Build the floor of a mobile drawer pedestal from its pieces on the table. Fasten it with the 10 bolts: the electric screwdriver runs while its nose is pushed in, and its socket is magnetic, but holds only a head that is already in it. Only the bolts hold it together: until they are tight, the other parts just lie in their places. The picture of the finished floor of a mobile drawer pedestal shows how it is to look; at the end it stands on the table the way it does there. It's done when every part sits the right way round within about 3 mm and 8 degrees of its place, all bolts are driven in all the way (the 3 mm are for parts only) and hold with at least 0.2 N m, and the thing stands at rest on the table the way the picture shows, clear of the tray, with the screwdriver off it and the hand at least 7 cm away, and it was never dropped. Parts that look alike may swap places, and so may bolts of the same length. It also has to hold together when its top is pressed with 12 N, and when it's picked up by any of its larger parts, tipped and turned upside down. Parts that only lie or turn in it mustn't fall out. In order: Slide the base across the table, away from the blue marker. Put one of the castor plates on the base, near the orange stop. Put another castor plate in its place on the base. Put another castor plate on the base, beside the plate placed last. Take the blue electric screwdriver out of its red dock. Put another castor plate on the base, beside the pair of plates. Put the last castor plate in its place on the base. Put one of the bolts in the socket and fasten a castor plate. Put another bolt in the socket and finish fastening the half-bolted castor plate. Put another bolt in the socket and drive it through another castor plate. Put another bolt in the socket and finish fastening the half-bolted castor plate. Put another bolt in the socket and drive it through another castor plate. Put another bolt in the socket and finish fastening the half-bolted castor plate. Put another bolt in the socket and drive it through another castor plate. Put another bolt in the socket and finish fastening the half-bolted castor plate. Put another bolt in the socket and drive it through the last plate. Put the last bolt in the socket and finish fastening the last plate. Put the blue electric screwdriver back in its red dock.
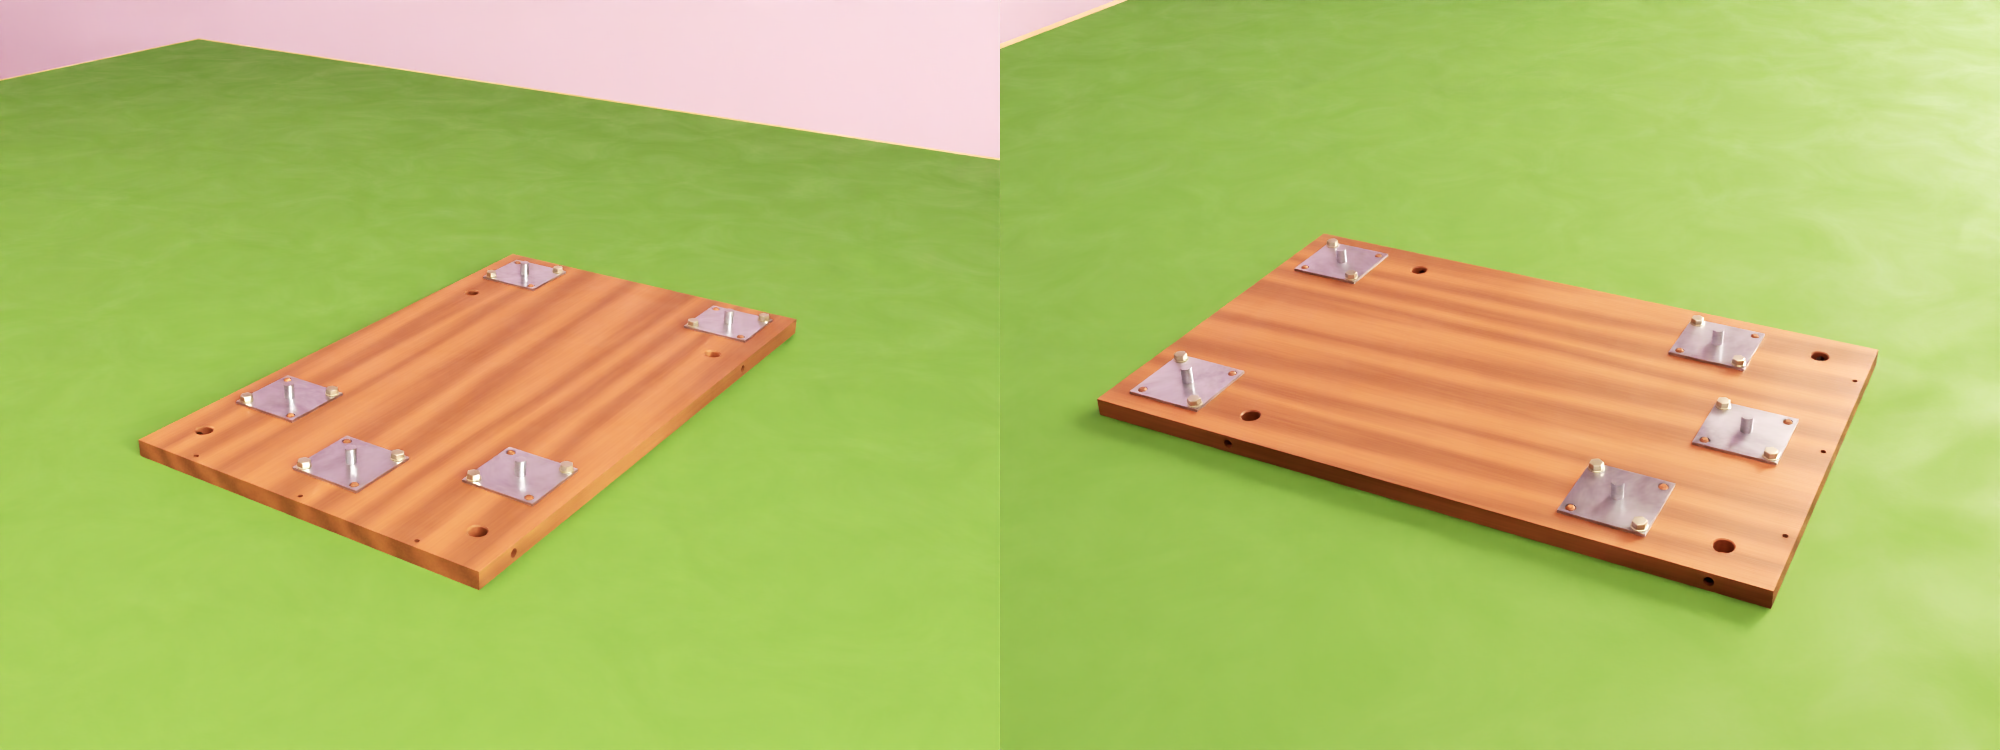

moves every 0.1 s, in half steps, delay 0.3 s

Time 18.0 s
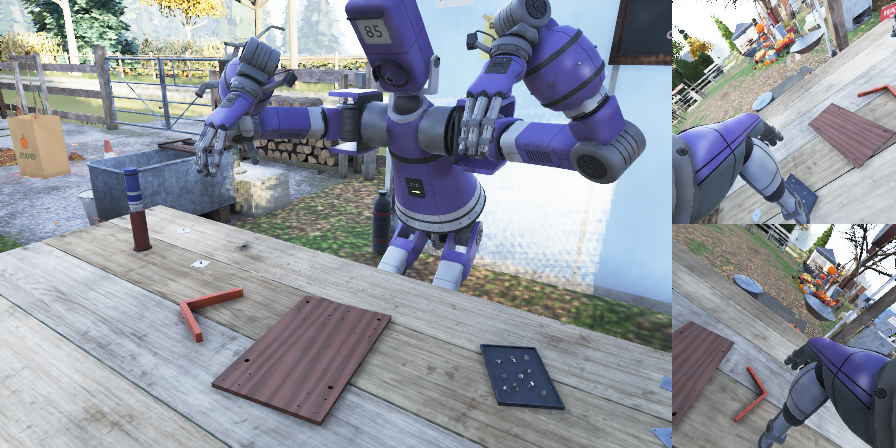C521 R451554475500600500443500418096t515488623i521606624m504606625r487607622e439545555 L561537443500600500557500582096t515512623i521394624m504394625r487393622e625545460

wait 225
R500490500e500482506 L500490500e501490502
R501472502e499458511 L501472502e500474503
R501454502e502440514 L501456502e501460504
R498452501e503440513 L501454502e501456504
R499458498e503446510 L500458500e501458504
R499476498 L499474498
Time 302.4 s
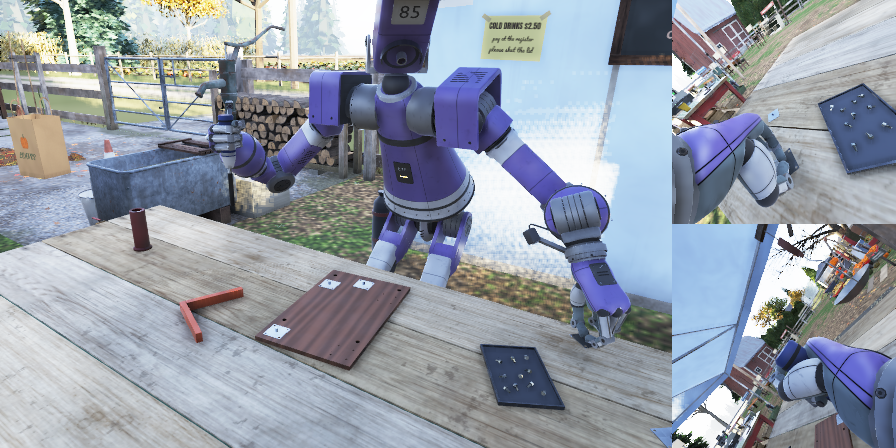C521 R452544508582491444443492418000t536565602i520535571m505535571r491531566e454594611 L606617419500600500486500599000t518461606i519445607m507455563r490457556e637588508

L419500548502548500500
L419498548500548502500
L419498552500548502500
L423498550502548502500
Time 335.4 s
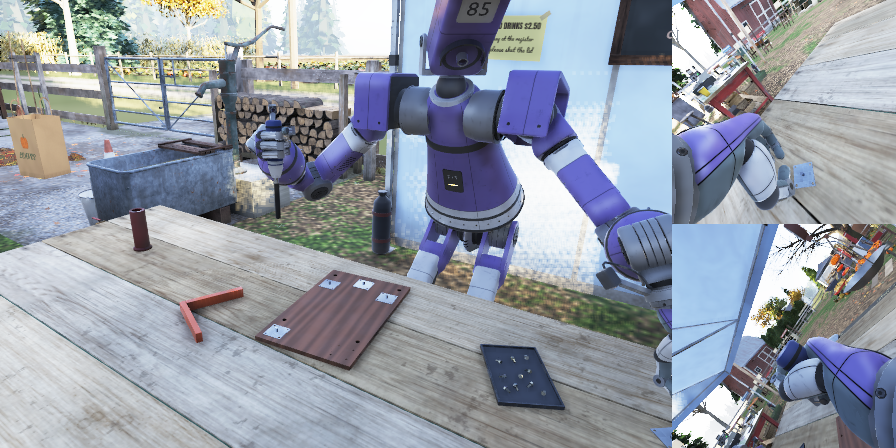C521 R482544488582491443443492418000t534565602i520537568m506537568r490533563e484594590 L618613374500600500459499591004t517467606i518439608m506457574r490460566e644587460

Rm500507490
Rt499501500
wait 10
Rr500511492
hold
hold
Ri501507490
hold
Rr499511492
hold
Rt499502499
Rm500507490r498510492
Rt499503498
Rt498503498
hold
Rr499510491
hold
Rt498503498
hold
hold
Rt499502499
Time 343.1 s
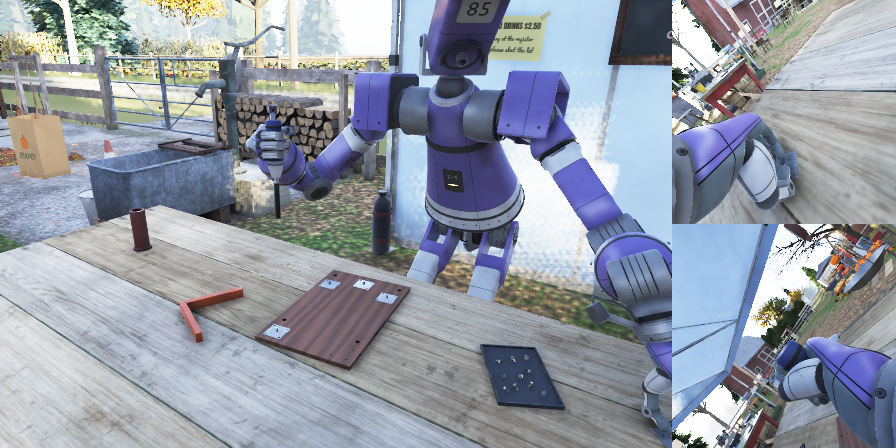C521 R482544488582491443443492418000t535564603i520537568m505537568r491533562e484594590 L617627374500600500459500591004t517467606i518439608m506457574r490460566e642591463

Rt498503498 L500502500
hold
hold
hold
hold
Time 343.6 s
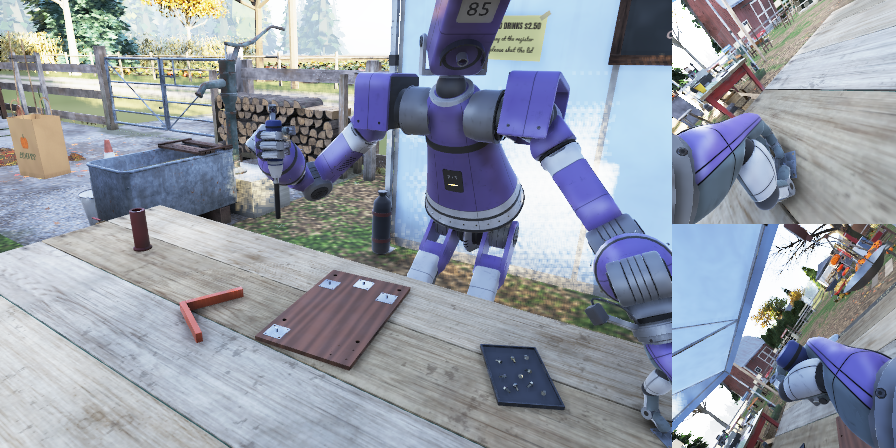C521 R482544488582491443443492418000t535564602i520537568m505537568r491533563e484594590 L617627374500600500459500591004t517467606i518439608m506457574r490460566e642591463

Rt499503498
Rm501507490
Rt498504498
hold
hold
Rt499503498
Rt500501499
hold
Ri502507489m500506490
hold
hold
Rr499510491
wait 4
Ri501507489
L502500500
Rm500507490 Lt500498500i500502500
Lt500499500
Lt501496499i501504499m500500498r500500498
Lt501495498i501505498m500500497r500500497
Rt499502499 Lm500500497
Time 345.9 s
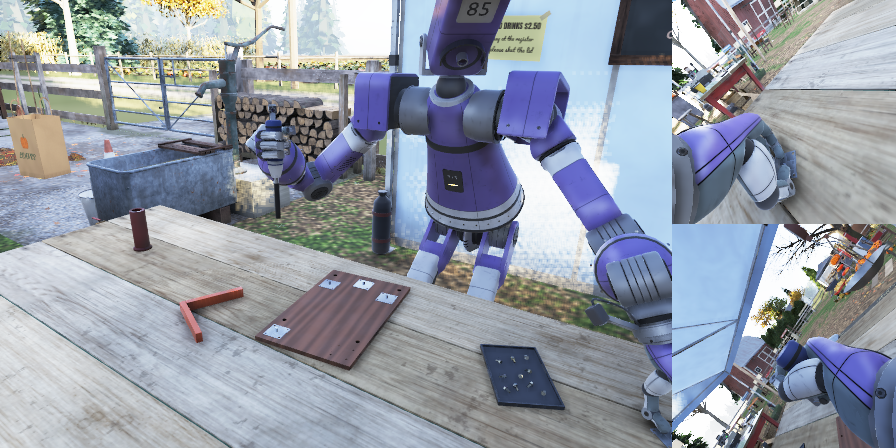C521 R482544488582491444443492418000t535564602i520537568m505537568r491533562e484594590 L617627374500600500459500591003t517466606i518439608m506457574r490460566e642591463

Lt500496498i500503498m500500497r500500497
Rt498503499 Lt500497499i500502499m500500497r500500497
Ri501508490 Li500502499m500500497
Lt500498500i500503499m500500497r500499497
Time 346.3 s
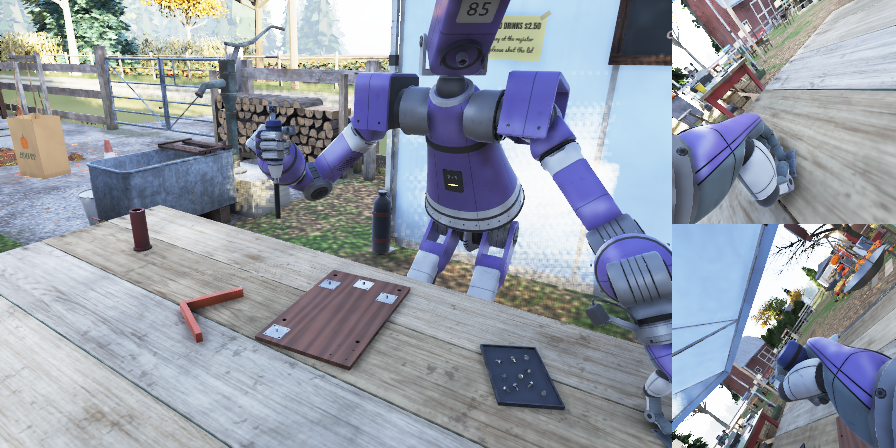C521 R482544488582491443443492418000t535564602i520537568m505537568r491533562e484594590 L617627374500600500459500591000t518461604i519444606m506457571r490460563e642591463

Rt499503498 Lm500500497
Rt499504498 Lt500497499i501504499m500500497r500499497
Rt499504497r498511492 Lm500500497
Lm500499498r500499498
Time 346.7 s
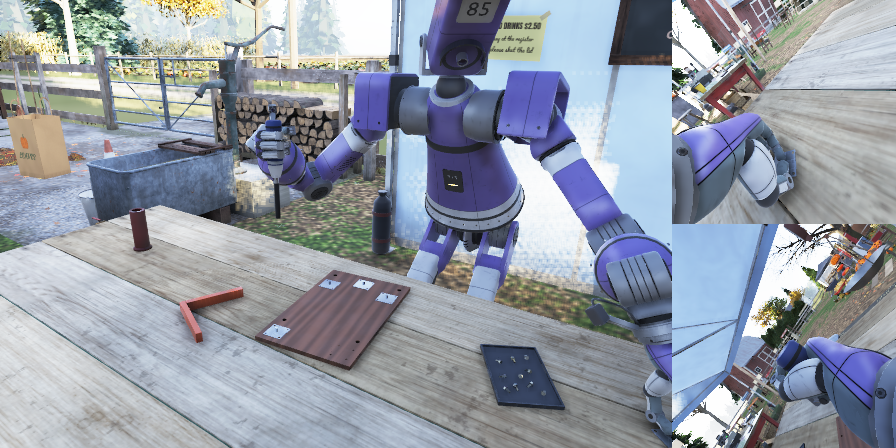C521 R482544488582491444443492418000t534564603i520537568m505537568r491533562e484594590 L617627374500600500459500591000t518460604i519444606m506457567r490459559e642591463

L500502502m500499498
Lt500496499i500504498r500499499
Lm500499499r500499499
Rr499511492
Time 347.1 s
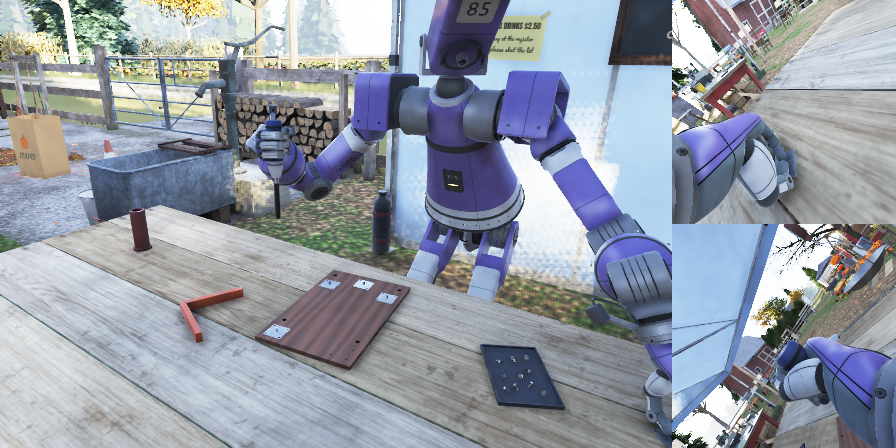C521 R482544488582491444443492418000t534565602i520538568m505537568r490533563e484594590 L617627374500600500459500591000t518460605i519444607m506456564r490458557e642591463

Rt499504497
Li501505498
Ri502507489
hold
hold
Rt499502499r499510491
Rt500501500
hold
Rt499501500
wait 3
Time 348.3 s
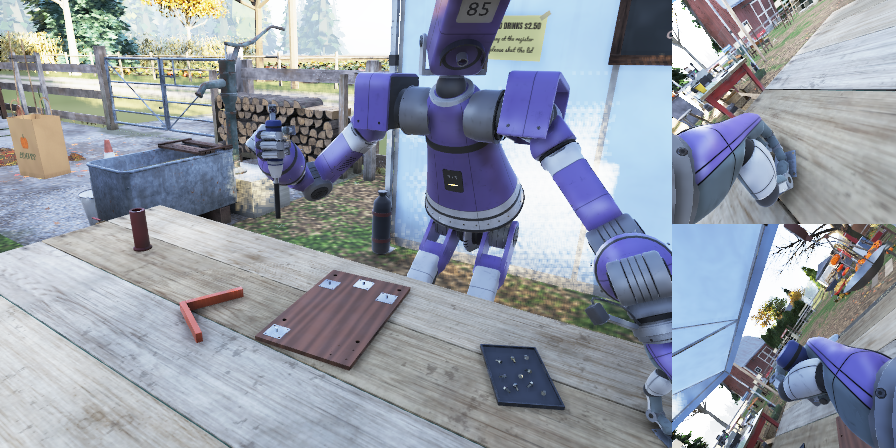C521 R482544488582491444443492418000t535564603i520537568m505537568r491533563e484594590 L617627374500600500459500591000t518460605i519444607m506455563r490457556e642591463

hold
hold
hold
Rr500511492
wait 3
Ri501507490
Rm500507491
Rr498511492
hold
hold
Rt499502498
Rr499510491
Rt499503498 L500502500
L500498500
Rm500507490 L500492500
L498482502500502500500i501505497
Rt499503498 L492472504500504500500t501496498i501505497
L480468508500510500500
L468468511500518500500t501495498
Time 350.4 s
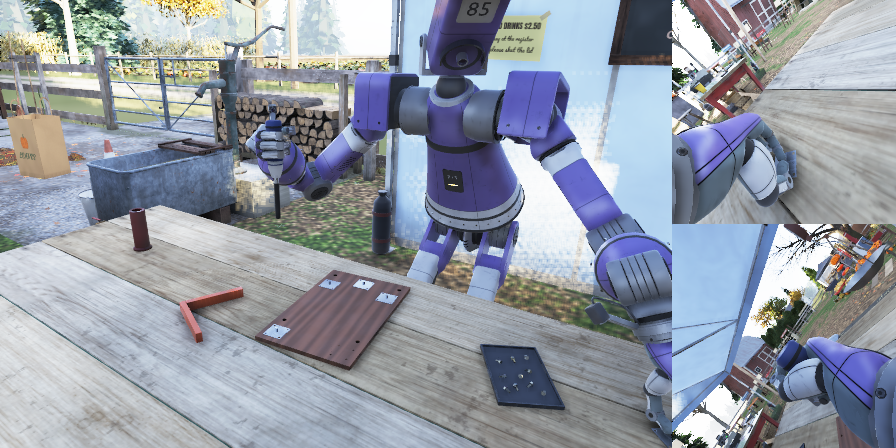C521 R482544488582491444443492418000t535564602i520537568m505537568r491533562e484594590 L617626374500600500459499591000t518460605i519444607m506455563r490457556e642591463

Rt499504498 L452474519500528500500
L437482525500534500500
L423492528500540500500
Rt498504498 L417498532500544500500
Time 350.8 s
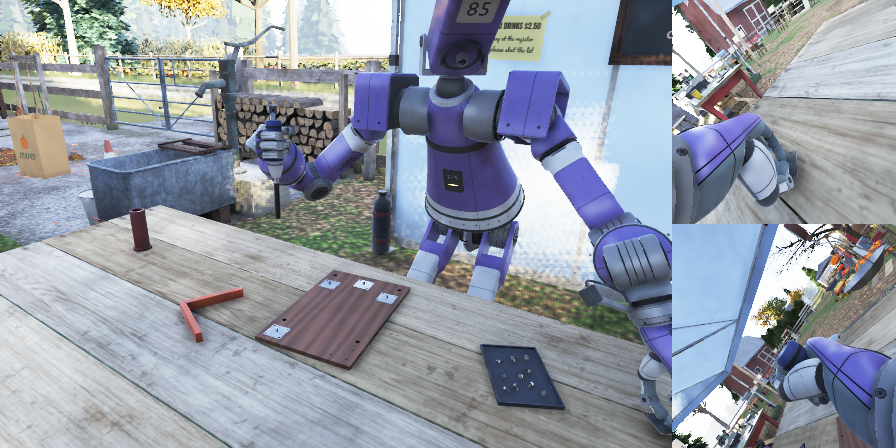C521 R482544488582491444443492418000t535564602i520537568m505537568r491533562e484594590 L613620376500600500465500594000t518460605i519445607m506455563r490457556e643590462

L415498536500546500500
L415498536502548500500
Rt499502499 L415498534502546500500
Rt500501499 L415500532500546502500
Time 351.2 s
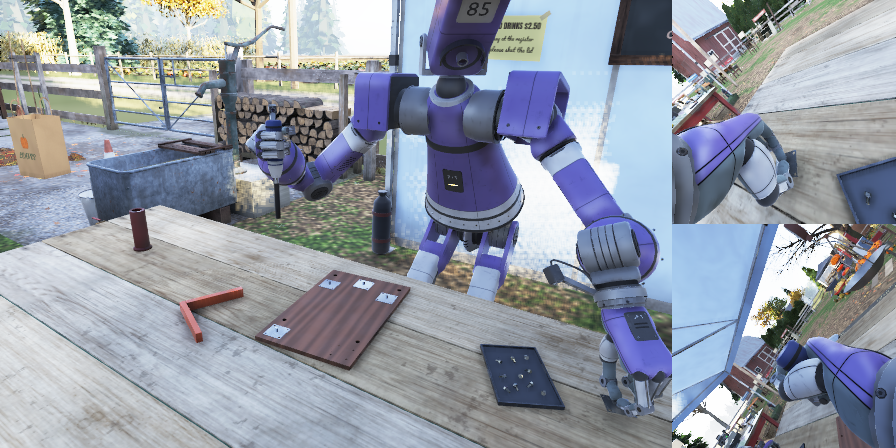C521 R482544488582491444443492418000t535565602i520537568m505537568r491533562e484594590 L598618381500600500492500600000t518460606i519445607m506455563r490457556e642591463

L417500532500546502500
Ri501507489 L415498534500546502500
Rm501506490 L415498534500546500500
L415498534500546500500
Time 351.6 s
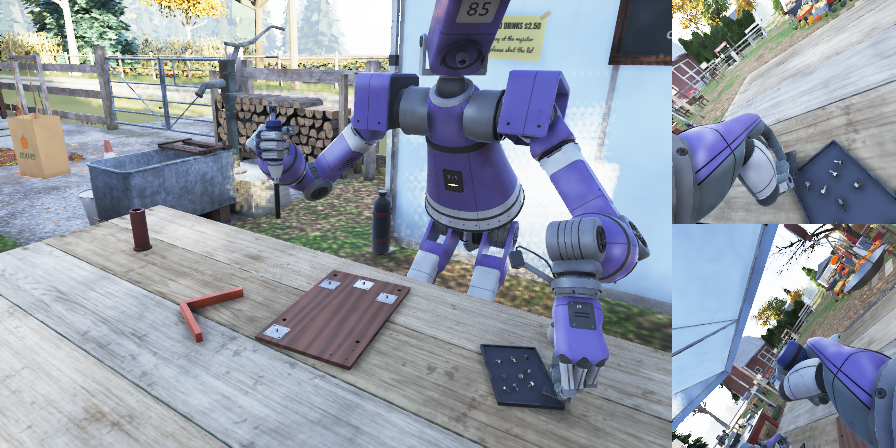C521 R482544488582491444443492418000t535564603i520537568m505537568r491533562e484594590 L581618388501600500525499597000t518460606i519445607m506455563r490457556e639592462

L415496534502546502500
Rt499503498 L415496534502546502500
L413498534500546500500
L415500534500546500500
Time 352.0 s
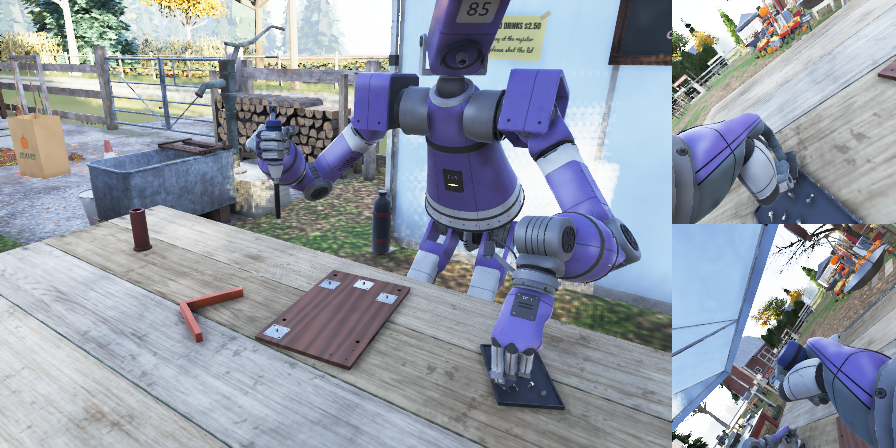C521 R482544488582491443443492418000t535564602i520537568m506537568r491533562e484594590 L563617396501600500556500583000t518460606i519445607m506455563r490457556e633592459

L419498534500544502500
Rt498503498 L415498534500546502500
L415498534500546502500
Rm500507490 L415498536500546500500
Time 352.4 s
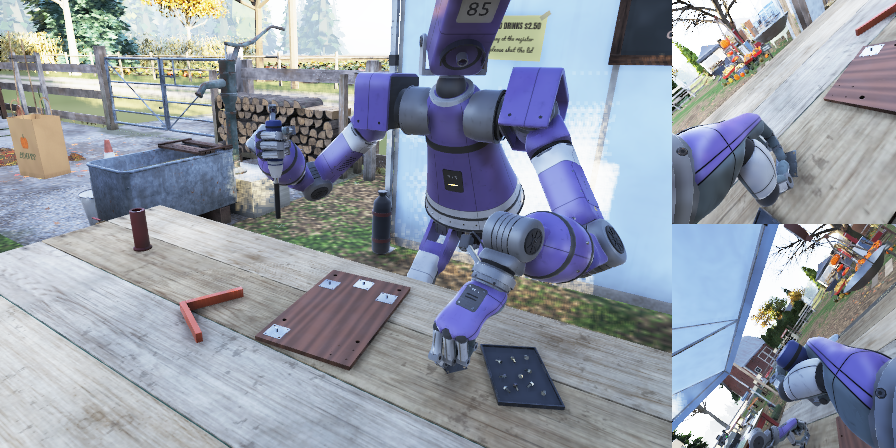C521 R482544488582491443443492418000t535564602i520537568m506537568r491533562e484594590 L545617403501600500580499560000t518460606i519445607m506455563r490457556e623591456

Rt499504498 L415498536500546500500
L415498534500546500500
L421500532500544502500
L429504528500538502500
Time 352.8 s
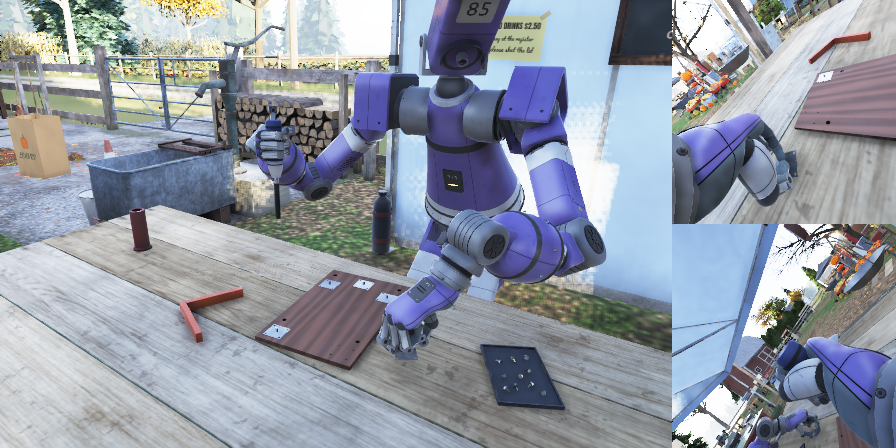C521 R482544488582491443443492418000t534565602i520537568m506537568r491533562e484594590 L530617409501600500594499535000t518460606i519445607m506455563r490457556e611589453

L443510523500530500500
Ri502507490 L456514517500524500500i501505498
L474516511500514500500
Rr500511492 L486514506500508502500
